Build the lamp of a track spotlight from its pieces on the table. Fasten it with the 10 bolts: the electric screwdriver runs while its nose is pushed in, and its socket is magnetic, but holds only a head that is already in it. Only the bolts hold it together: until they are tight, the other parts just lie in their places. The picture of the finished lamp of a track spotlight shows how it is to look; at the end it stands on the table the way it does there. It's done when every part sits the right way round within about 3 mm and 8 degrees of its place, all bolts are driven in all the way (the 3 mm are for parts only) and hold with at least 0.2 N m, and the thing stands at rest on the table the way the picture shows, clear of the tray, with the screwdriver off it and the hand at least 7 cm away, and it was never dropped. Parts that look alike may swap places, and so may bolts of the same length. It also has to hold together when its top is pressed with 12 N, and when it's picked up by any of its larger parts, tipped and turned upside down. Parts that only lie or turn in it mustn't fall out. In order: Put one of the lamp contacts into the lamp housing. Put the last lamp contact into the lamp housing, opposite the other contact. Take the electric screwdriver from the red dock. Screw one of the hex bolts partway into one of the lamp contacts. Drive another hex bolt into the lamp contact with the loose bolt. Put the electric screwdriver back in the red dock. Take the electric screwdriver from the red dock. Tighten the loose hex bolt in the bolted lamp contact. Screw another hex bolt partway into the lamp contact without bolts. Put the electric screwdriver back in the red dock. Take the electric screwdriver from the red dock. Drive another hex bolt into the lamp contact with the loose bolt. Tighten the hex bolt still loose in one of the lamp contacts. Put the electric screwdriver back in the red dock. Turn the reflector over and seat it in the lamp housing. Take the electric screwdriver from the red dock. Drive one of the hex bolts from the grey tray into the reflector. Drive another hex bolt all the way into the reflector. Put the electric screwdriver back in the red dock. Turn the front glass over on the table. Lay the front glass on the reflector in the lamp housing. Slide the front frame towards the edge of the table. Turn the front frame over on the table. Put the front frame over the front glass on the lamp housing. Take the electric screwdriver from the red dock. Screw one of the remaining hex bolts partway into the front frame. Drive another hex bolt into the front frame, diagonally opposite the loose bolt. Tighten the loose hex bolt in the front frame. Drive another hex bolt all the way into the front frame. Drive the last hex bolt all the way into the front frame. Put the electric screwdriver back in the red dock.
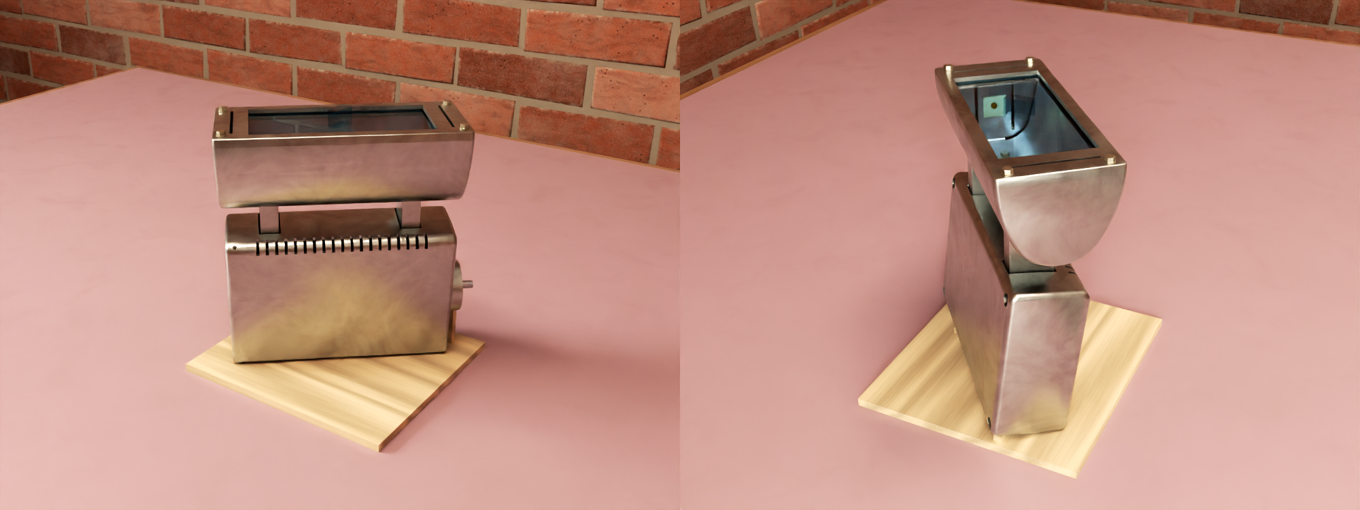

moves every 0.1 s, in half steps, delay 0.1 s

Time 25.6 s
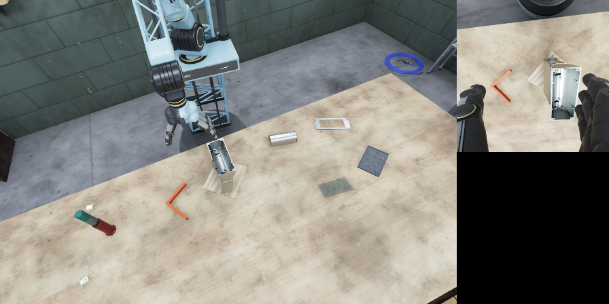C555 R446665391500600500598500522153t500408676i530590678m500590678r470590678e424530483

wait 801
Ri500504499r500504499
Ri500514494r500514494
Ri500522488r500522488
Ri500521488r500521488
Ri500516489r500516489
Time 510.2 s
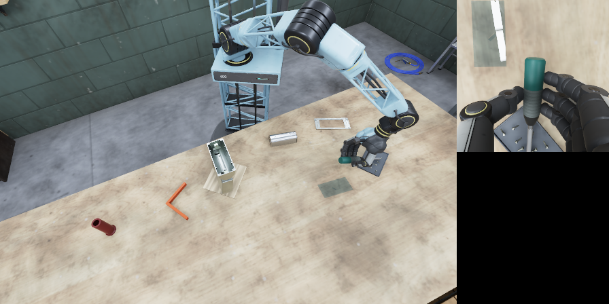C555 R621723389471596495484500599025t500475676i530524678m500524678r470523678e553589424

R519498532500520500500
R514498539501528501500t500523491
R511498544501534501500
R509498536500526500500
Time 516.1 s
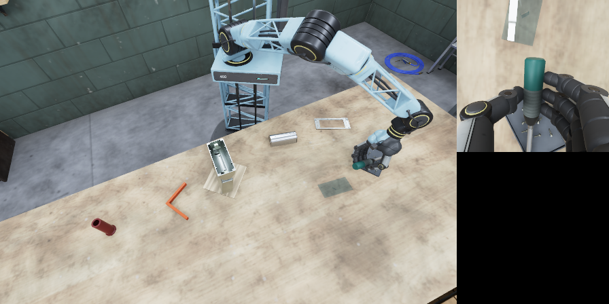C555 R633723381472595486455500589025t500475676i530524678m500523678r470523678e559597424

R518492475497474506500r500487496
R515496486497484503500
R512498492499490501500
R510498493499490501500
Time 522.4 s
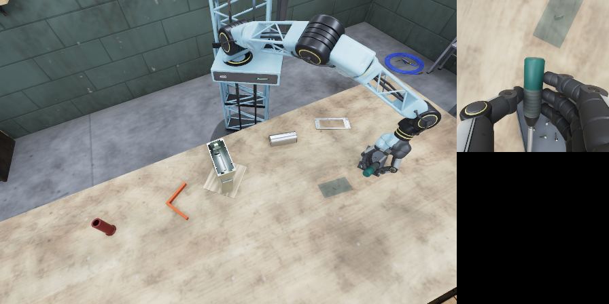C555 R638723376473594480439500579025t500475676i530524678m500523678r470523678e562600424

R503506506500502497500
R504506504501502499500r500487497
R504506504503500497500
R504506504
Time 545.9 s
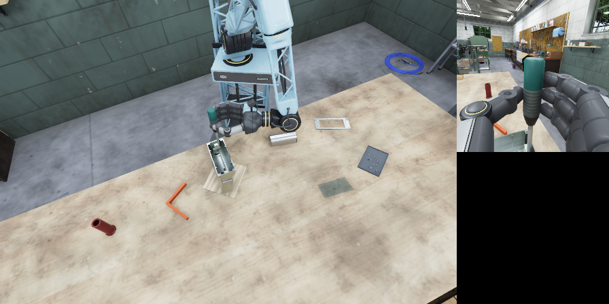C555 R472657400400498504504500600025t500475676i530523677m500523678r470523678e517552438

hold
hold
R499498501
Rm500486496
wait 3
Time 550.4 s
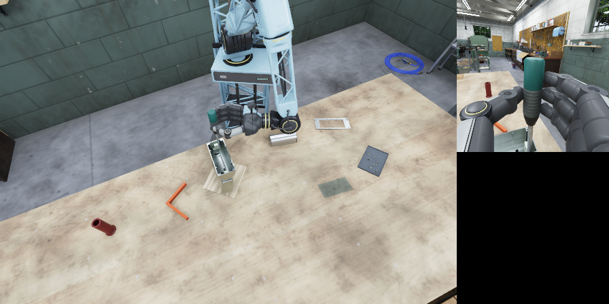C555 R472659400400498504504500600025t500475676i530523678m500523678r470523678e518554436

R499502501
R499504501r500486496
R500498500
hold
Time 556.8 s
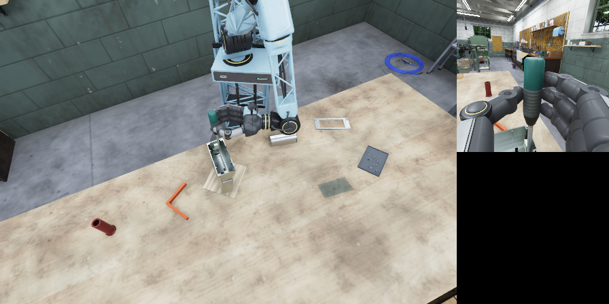C555 R472661400400498504504501600025t500475676i530523678m500523678r470523678e518555435

hold
hold
hold
hold
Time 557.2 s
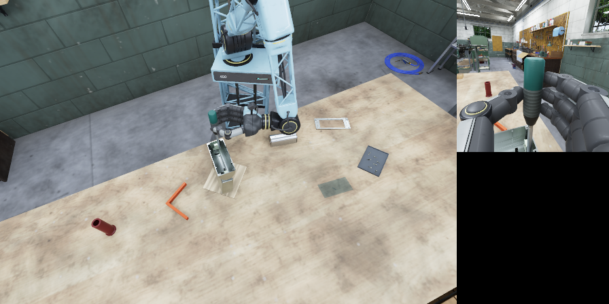C555 R472661400400498504504501600025t500475676i530523678m500523678r470523678e518555435

hold
Re563500518
hold
hold
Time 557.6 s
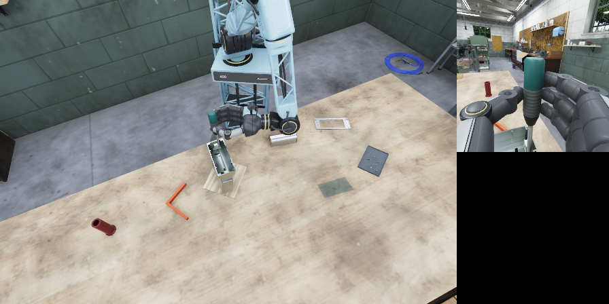C555 R472661400400498504504500600025t500475676i530524678m500523678r470523678e525555437

hold
hold
hold
R500504500
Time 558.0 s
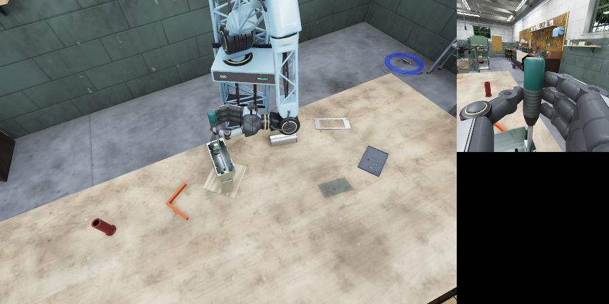C555 R472661400400498504504500600025t500475676i530524678m500523678r470523678e526555438

hold
hold
Ri500486495
hold
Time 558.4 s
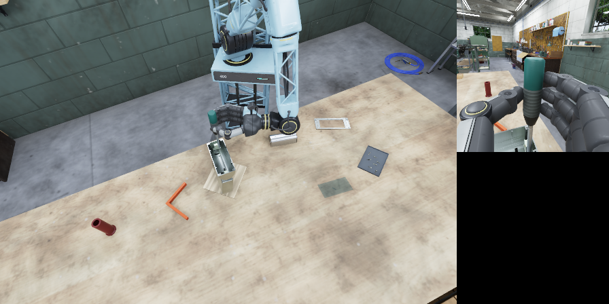C555 R472661400400498504504500600025t500475676i530524678m500523678r470523678e526555438

hold
hold
hold
hold
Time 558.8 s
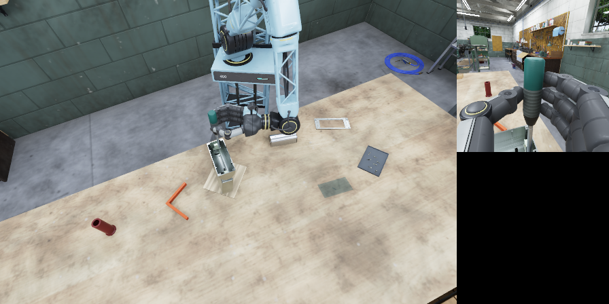C555 R472661400400498504504500600025t500475676i530523678m500523678r470523678e526555438

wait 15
Rr500487496
R500502500
R500498500
R500494500
R501488501
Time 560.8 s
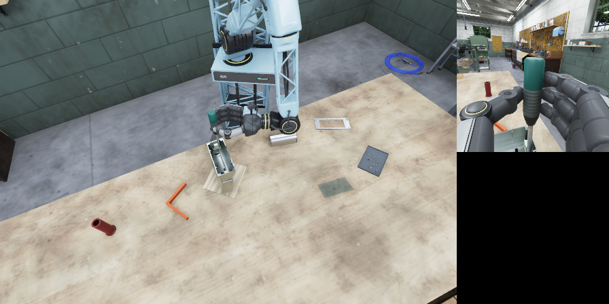C555 R472660400400499504504500600025t500475676i530523678m500523678r470523678e525554438

R501476501
R501466501
R500458500
R500450497
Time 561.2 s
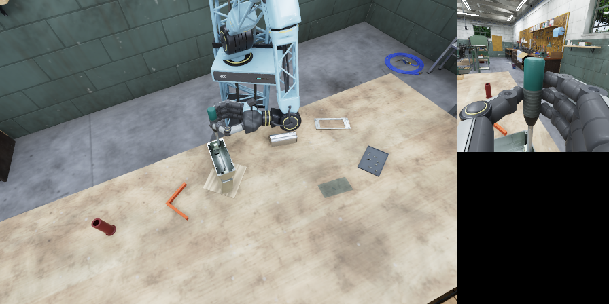C555 R473654400400499504504500600025t500475676i530523677m500523678r470523678e524550443

R497444494501500501500
R491444484
R483446472
R476448460
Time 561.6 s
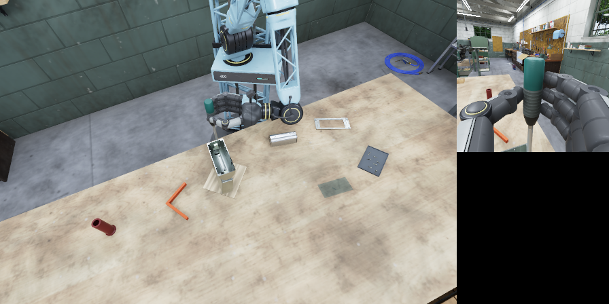C555 R471642397400498504504500600025t500475676i530523677m500523678r470523678e521543450

R468454445499498501500
R461460432
R455466422
R449472416500496500500
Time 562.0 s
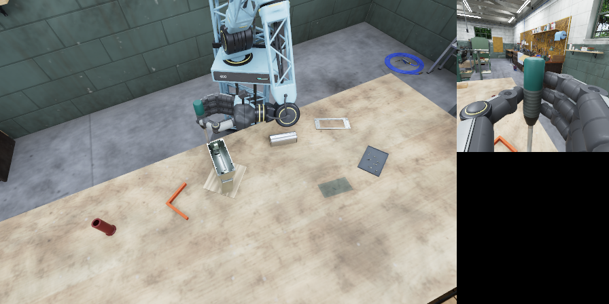C555 R463633383400498504504500600025t500475676i530523677m500523678r470523678e516543449

R444474416
R441476416
R441480416
R436482417501496501500
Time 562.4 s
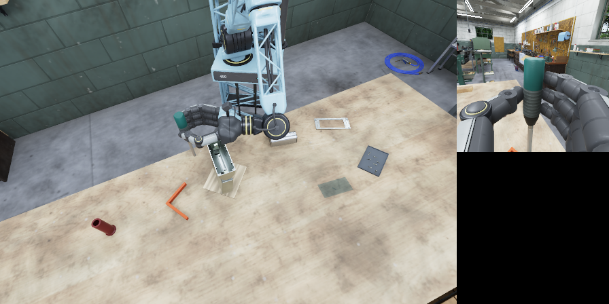C555 R450628364400499504504500600025t500475676i530523677m500523678r470523678e512547443

R433484420501494501500
R431486423e469526469
R429490424
R425492425499496501500
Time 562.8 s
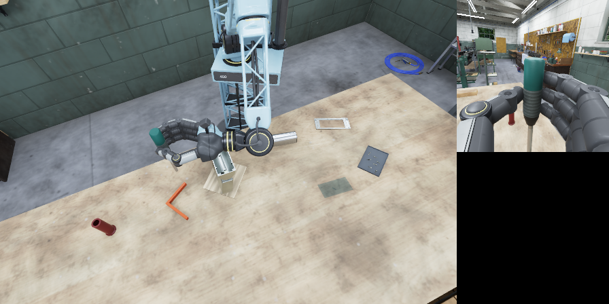C555 R436625347400498502502499600025t500475676i530523677m500523678r470523678e506553435

R423494429499494501500
R422498434
R417502438
R414508440500494500500
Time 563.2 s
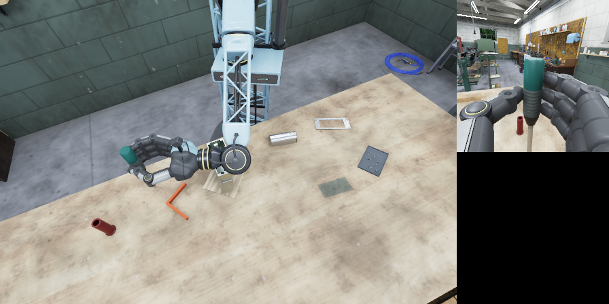C555 R418624332400498501501500600025t500475676i530523677m500523678r470523678e499561427

R411512446e454536469
R410514453
R407520459500496500500
R406526464500494500500
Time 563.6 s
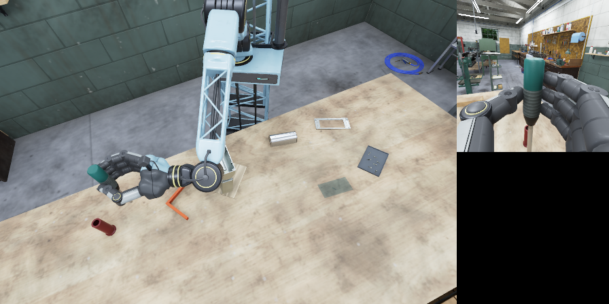C555 R399627322400498500500500600025t500475676i530523677m500523678r470523678e490570420

R405530471500494500500
R403536481500494500500
R404542488e448538485
R410548497500496500500
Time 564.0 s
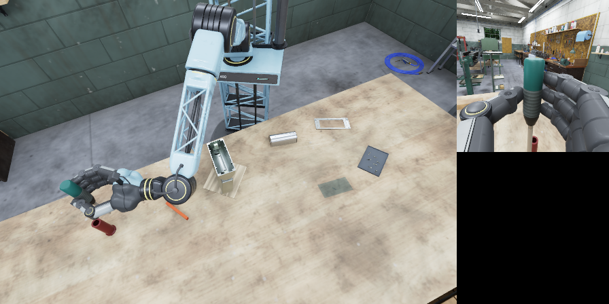C555 R378634317400498497497500600025t500475676i530523677m500523678r470523678e479580415

R411554504500496500500
R415560508500494500500
R417564514
R424566519e455538493
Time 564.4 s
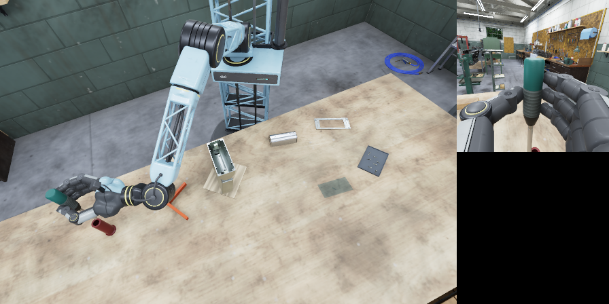C555 R359646318400498495495500600025t500475676i530523677m500523678r470523678e470589412

R436568516500496500500
R449566515
R461558511
R473548509
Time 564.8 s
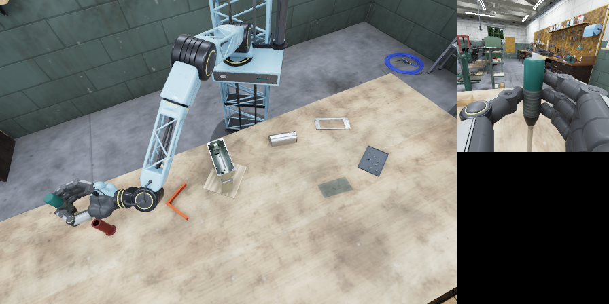C555 R348660321400498494494500600025t500475676i530523677m500523678r470523678e463597410

R483538508
R491526505i500487496
R499516501
R500510500
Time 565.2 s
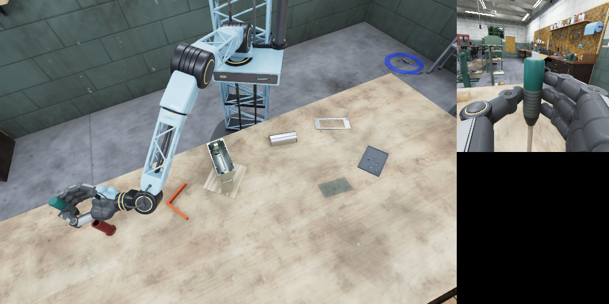C555 R345667322400498493493500600025t500475676i530523677m500523678r470523678e462602409

hold
hold
hold
hold
hold
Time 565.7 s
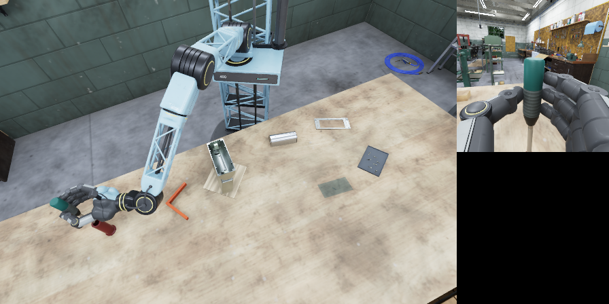C555 R345668322400498493493500600025t500475676i530523677m500523678r470523678e462602409

hold
Rr500486495
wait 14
R500500500
R500504500
R499512501
R500520503499500499500e492508500
R501534501
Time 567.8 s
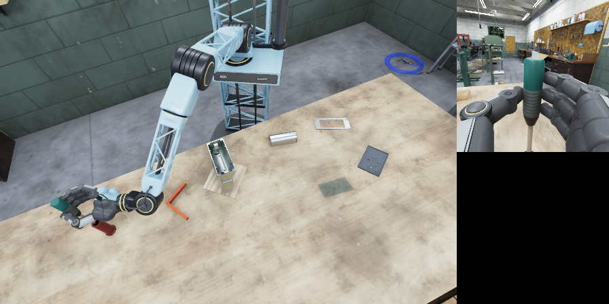C555 R345670322400498493493500600025t500475676i530523677m500523678r470523678e461604408

R500546503
R500562500
R500568500
R499568501
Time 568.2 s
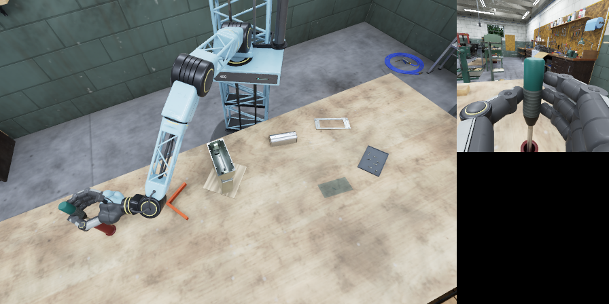C555 R345681322400499494494500600025t500475676i530523677m500523678r470523678e460613406

R501560501e490544493
R501546501
R500530500
R500518500
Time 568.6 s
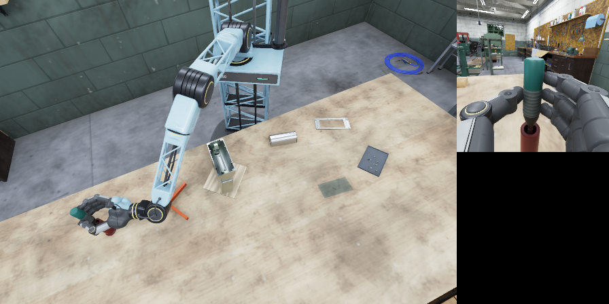C555 R345693322400498494494500600025t500475676i530523677m500523678r470523678e459621404

hold
hold
hold
hold
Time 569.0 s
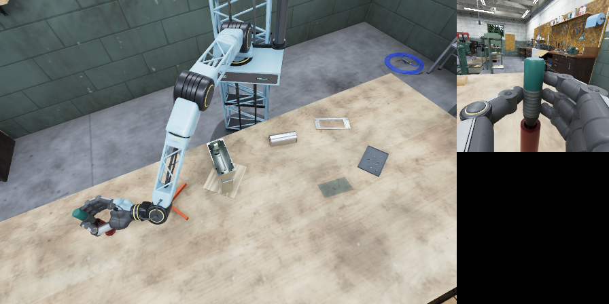C555 R345695322400499493493500600025t500475676i530523677m500523678r470523678e459622404

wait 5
R501500501
R501502501
R503506500
R501508499
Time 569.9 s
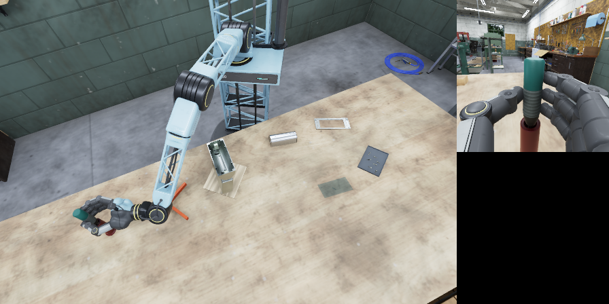C555 R345695323400499493493500600025t500475676i530523677m500523678r470523678e459622404

R500510500
R500510503
R501510501
R500510500
